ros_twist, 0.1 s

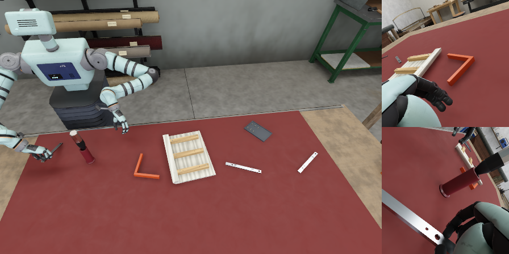R 579 -46 63, 17 2 -98, 7 100 3, 5, tips 15 27 90, 16 52 91, 5 38 53. L 451 325 94, 30 -19 -93, -60 -80 -3, 42, tips 13 -11 105, 20 -65 106, 5 -67 105. Base. Camera 1254 602 981, -66 10 -75, 14 99 1

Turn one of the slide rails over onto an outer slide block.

right_twist: {linear: {x: -0.030, y: 0.067, z: 0.064}, angular: {x: -0.02, y: -0.50, z: 0.43}}
right_gripper: {position: 0.000}
right_thumb: {thumb_x: 0.000, thumb_y: 0.000, thumb_z: 0.000}
right_index: {index_x: 0.000, index_y: 0.000, index_z: 0.000}
right_middle: {middle_x: 0.000, middle_y: 0.000, middle_z: 0.000}
left_twist: {linear: {x: 0.000, y: -0.124, z: 0.000}, angular: {x: -0.39, y: -0.37, z: -0.60}}
left_gripper: {position: 0.037}
left_thumb: {thumb_x: 0.000, thumb_y: -0.028, thumb_z: 0.000}
left_index: {index_x: 0.000, index_y: 0.000, index_z: 0.000}
left_middle: {middle_x: 0.000, middle_y: 0.025, middle_z: 0.000}
cmd_vel: {linear: {x: 0.000, y: 0.000}, angular: {z: 0.00}}
